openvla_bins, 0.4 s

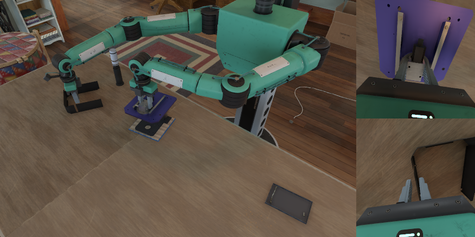R -505 -97 1246, 2 71 71, -33 -67 67, 18. L -143 -65 1112, 1 72 70, 88 33 -35, 35. Base. Camera 883, -2 -71 -70

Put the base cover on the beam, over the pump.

128 128 128 128 128 128 43 128 127 127 128 128 128 115 128 128 128
